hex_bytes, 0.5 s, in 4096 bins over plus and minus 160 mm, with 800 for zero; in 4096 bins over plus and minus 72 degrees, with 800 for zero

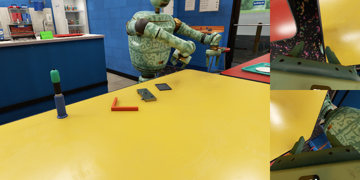R 284 284 1273, -8 60 80, -83 -48 28, 76. L 612 352 1489, 0 100 1, -96 0 -28, 74. Base. Camera 411, -1 35 94, 100 3 0

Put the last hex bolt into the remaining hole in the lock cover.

B47A135837A1B84D054F4800800800800800800545800800800
